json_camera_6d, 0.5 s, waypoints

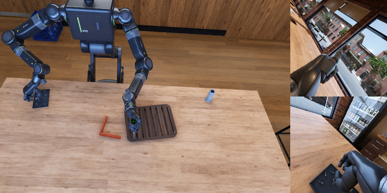R -718 25 1297, -3 77 63, -83 33 -44, 4, tips 18 33 106, 18 61 108, 6 43 74, -10 40 66, -22 39 59. L -87 166 996, -45 64 -62, -89 -30 33, 0, tips 66 -94 79, 22 -40 75, 5 -37 73, -11 -31 68, -28 -41 74. Base. Camera 1881, 6 -61 -79
{"right": {"position": [-0.718, 0.025, 1.297], "rotation": [0.552, 0.541, -0.634, -0.833, 0.333, -0.441], "gripper": 0.004, "thumb": [0.018, 0.033, 0.106], "index": [0.018, 0.061, 0.108], "middle": [0.006, 0.043, 0.074], "ring": [-0.010, 0.040, 0.066], "little": [-0.022, 0.039, 0.059]}, "left": {"position": [-0.087, 0.166, 0.996], "rotation": [-0.029, -0.708, -0.706, -0.894, -0.298, 0.335], "gripper": 0.000, "thumb": [0.066, -0.094, 0.079], "index": [0.022, -0.040, 0.075], "middle": [0.005, -0.037, 0.073], "ring": [-0.011, -0.031, 0.068], "little": [-0.028, -0.041, 0.074]}, "base": [0.000, 0.000, 0.000]}

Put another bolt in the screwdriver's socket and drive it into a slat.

{"right": {"position": [-0.718, 0.025, 1.297], "rotation": [0.552, 0.541, -0.635, -0.833, 0.333, -0.441], "gripper": 0.004, "thumb": [0.018, 0.033, 0.106], "index": [0.018, 0.061, 0.107], "middle": [0.006, 0.043, 0.074], "ring": [-0.010, 0.040, 0.066], "little": [-0.021, 0.040, 0.059]}, "left": {"position": [-0.089, 0.169, 0.999], "rotation": [-0.023, -0.712, -0.702, -0.894, -0.300, 0.334], "gripper": 0.000, "thumb": [0.064, -0.095, 0.079], "index": [0.022, -0.041, 0.069], "middle": [0.005, -0.039, 0.067], "ring": [-0.011, -0.034, 0.063], "little": [-0.028, -0.041, 0.072]}, "base": [0.000, 0.000, 0.000]}
